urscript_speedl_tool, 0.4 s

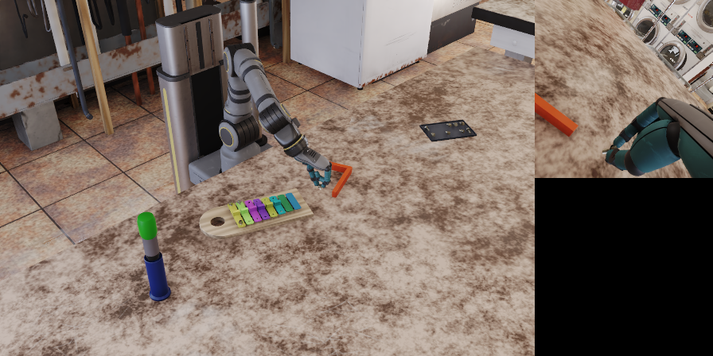R 109 893 1231, 8 99 10, 87 -2 -50, 0, tips 13 29 104, 13 48 106, 5 37 60. Base. Camera 967, -2 58 82, 100 3 0

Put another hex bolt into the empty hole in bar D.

speedl(in_tool([-0.128, -0.089, -0.019, 0.00, -0.02, 0.08]), a=5)
rq_move(255)
set_thumb([0.000, 0.000, 0.000])
set_index([0.000, 0.000, 0.000])
set_middle([0.000, 0.000, 0.000])
set_base([0.000, 0.000, 0.000])
